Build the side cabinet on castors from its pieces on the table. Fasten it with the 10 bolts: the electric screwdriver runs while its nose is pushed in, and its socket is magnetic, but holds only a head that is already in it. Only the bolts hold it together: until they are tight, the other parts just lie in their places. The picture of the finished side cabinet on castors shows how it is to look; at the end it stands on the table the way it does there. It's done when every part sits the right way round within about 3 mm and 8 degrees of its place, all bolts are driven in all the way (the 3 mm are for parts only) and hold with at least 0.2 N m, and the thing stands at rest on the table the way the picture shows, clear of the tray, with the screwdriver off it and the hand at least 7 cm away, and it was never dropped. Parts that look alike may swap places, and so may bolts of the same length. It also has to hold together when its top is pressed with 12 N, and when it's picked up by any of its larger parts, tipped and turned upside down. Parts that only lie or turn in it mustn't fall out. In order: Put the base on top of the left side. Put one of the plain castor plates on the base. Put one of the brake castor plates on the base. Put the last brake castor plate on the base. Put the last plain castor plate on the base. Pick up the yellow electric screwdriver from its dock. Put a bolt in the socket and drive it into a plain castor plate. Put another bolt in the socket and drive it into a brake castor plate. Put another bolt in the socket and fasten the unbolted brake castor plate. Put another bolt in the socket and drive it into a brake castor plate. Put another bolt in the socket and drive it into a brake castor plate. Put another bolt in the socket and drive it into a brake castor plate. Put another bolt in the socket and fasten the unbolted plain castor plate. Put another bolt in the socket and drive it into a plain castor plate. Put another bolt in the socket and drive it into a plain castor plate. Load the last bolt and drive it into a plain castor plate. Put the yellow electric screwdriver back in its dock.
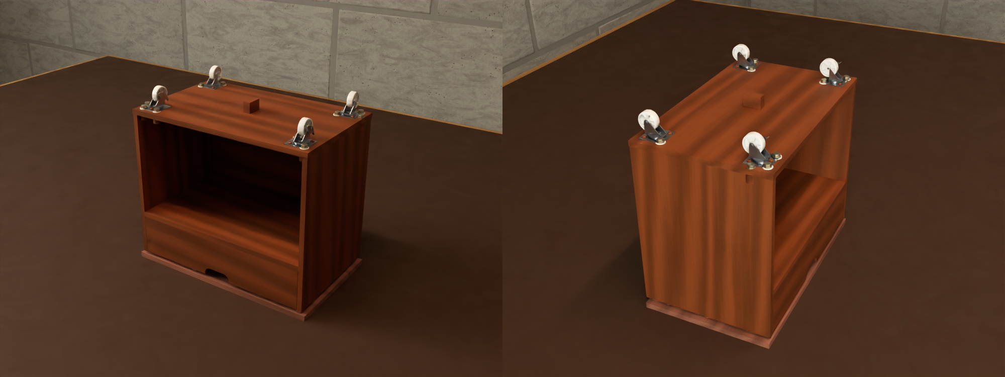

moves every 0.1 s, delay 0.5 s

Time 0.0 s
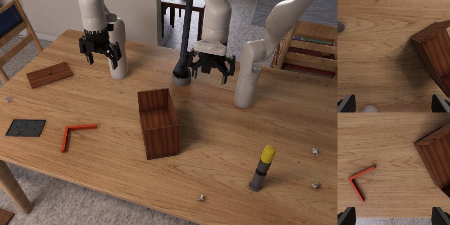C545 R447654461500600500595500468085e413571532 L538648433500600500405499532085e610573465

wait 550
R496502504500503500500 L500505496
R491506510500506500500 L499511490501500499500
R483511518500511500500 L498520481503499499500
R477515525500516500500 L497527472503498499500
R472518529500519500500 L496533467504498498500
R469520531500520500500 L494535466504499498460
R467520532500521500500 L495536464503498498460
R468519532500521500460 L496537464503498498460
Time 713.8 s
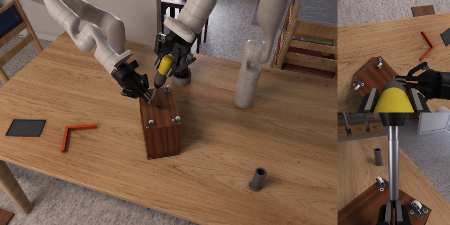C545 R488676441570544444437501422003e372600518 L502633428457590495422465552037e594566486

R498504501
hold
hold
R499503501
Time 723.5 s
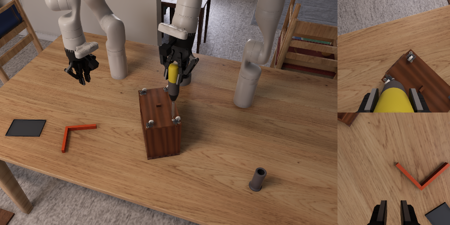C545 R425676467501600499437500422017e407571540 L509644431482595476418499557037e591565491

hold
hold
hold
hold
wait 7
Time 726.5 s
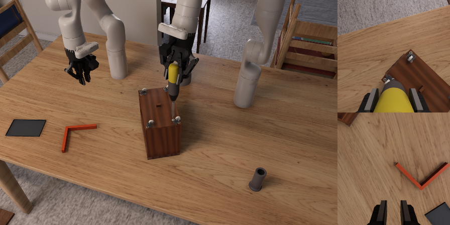C545 R425676467500600499437500422017e407571540 L509644431482595476418499557037e591565491

L500502501
hold
hold
L500498500
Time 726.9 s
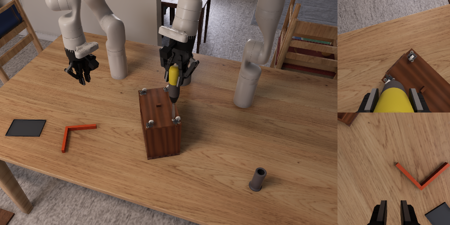C545 R425676467500600499437500422017e407571540 L509647431482595476418499557037e591565491

hold
hold
hold
hold
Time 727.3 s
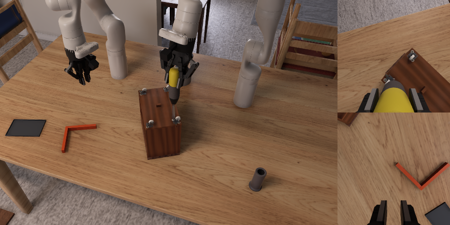C545 R425676467500600499437500422017e407571540 L509648431482595476418499557037e591565491

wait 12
L500499500
L500500500
L500502500
L500503500
L500502500
L500503500
hold
L500503500
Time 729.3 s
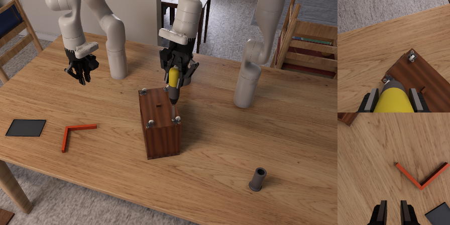C545 R425676467500600499437500422017e407571540 L509648431482595476418499557037e591565491

L500503500
L500504500
hold
L500504500
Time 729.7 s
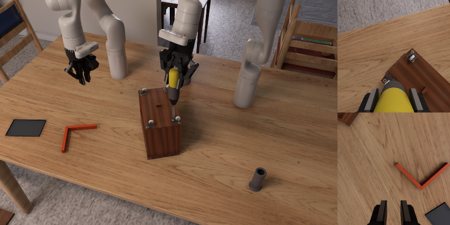C545 R425676467500600499437500422017e407571540 L509649431482595476418499557037e591565490

hold
L500504500
hold
hold
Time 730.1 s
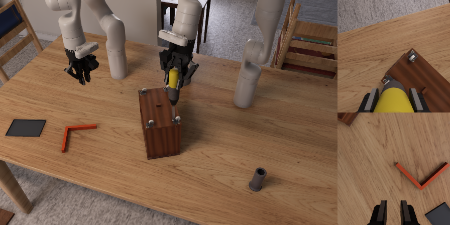C545 R425676467500600499437500422017e407571540 L509649431482595476418499557037e591565490

hold
hold
hold
hold
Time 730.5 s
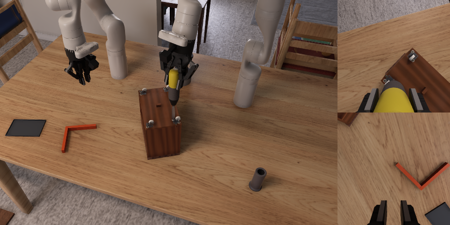C545 R425676467500600499437500422017e407571540 L509650431482595476418499557037e591565490

hold
hold
hold
hold
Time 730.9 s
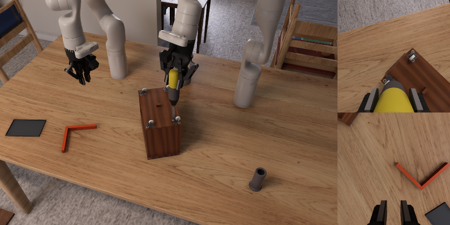C545 R425676467500600499437500422017e407571540 L509650431482595476418499557037e591565490

hold
hold
hold
hold
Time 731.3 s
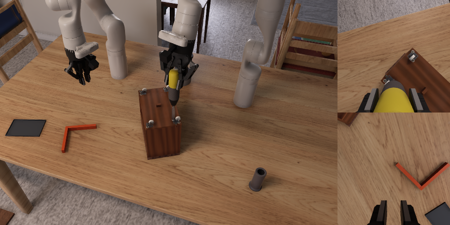C545 R425676467500600499437500422017e407571540 L509650431482595476418499557037e591565490

hold
hold
hold
hold
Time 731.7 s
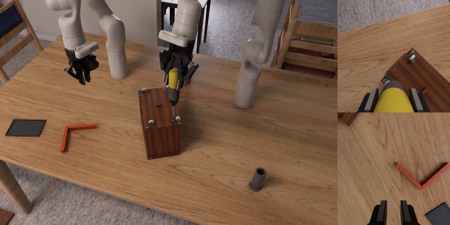C545 R425676467500600499437500422017e407571540 L509650431482595476418499557037e591565490

hold
hold
hold
hold
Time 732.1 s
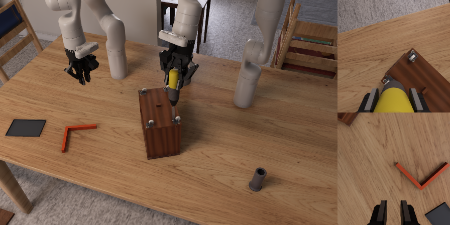C545 R425676467500600499437500422017e407571540 L509650431482595476418499557037e591565490

hold
hold
hold
hold
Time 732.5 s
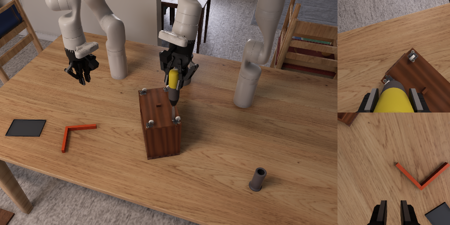C545 R425676467500600499437500422017e407571540 L509650431482595476418499557037e591565490

hold
hold
hold
hold
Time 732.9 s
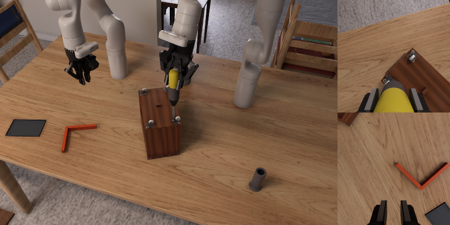C545 R425676467500600499437500422017e407571540 L509650431482595476418499557037e591565490

hold
hold
hold
hold
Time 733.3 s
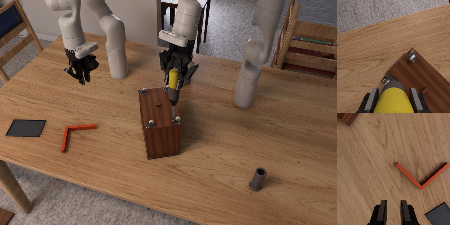C545 R425676467500600499437500422017e407571540 L509650431482595476418499557037e591565490

R501500500
R506500499500500499500
R514500497499499497500 L501503501
R527501495496498493500
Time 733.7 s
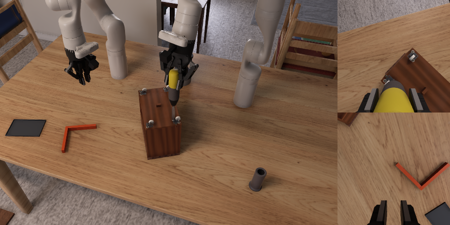C545 R425676467500600499437500422017e407571540 L509650431482595476418499557037e591565490

R539501494494498491493 L501503500
R545501492493498489500e497500503 L500503500500500499500
R547502492493497488500
R547502492493497488500 L501503500
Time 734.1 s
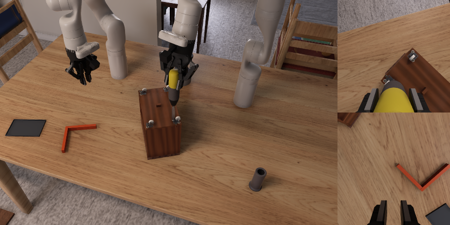C545 R427676467501600499437500422017e407571540 L509650431482595476418499557037e591565490

R549500491492497488500
R549502492492497488500 L501504499
R548503493492497487500
R549504492492498487500
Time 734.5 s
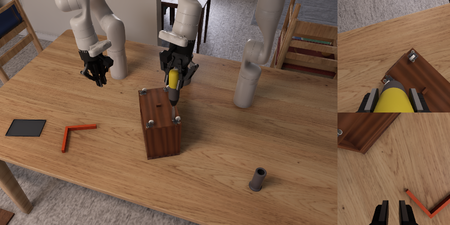C545 R441676464513599492440502420013e407571541 L509650431482595475418499557037e591565491

R549504491491498488500
R548505491491498488500
R546506491491498489500 L501504499
R543508491492498489500
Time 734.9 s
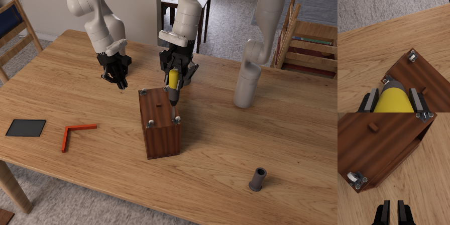C545 R465677461532593482445504417009e405572539 L509650431482595475418499557037e591565491

R540509492492498489500
R534511493492498491500
R530514495493498492500 L501504500
R522515496495499493500
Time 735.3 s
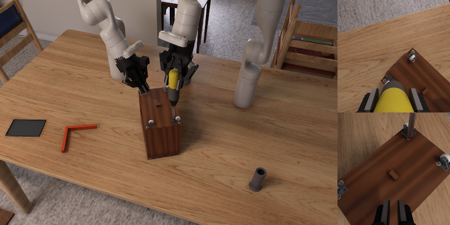C545 R486680457549583473448503415009e403574533 L509650431482595475418499557037e591565490

R515515498496500495500 L501504500
R508513499
R502510499
R499506499
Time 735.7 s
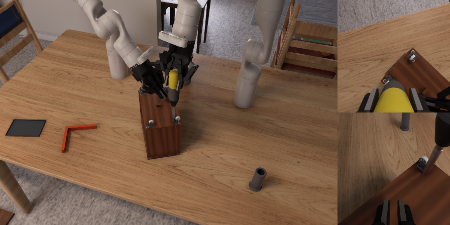C545 R502684454561572467451501413009e402579520 L509650431482595475418499557037e591565490

R500503500 L502505500
R500503501500500500500
hold
hold
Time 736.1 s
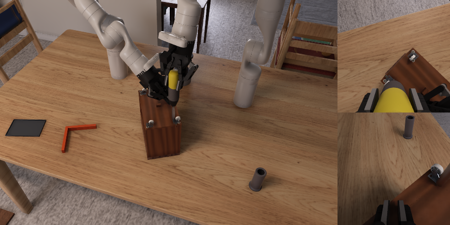C545 R508690453565567464452500413009e404584509 L509651431482595475418499557037e591565490

hold
hold
hold
hold
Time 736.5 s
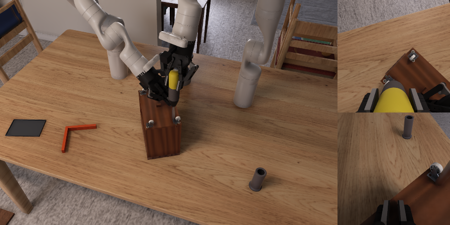C545 R508690453565567464451500413009e404584508 L509651431482595475418499557037e591565491

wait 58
L501503499
L501501499
L501498499
L501494500
L502487500
L503479499500499500500
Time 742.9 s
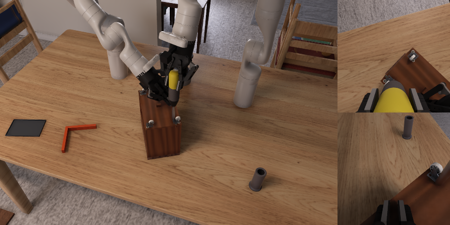C545 R508690453565567464451500413009e403584508 L509651431482595475418499557037e591565491

R500502500 L510475495500496500500
R500499501 L519480489501492499500
R499494501501500501500 L529486483501489499500
R496487501501500502500 L536494481502487500500
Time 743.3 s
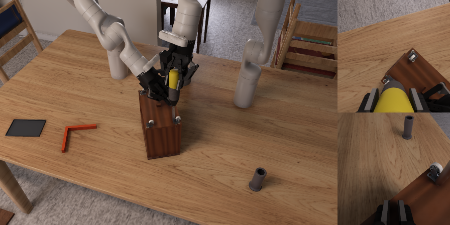C545 R508690453565567464451500413009e403584508 L509650431482595475418499557037e591565491

R490482502503500505500 L542501477501486500500
R485481504504500508500 L543506476501486499500
R479483507505499509500 L543509475501486499500
R472486510506499510531 L542510475500486499500
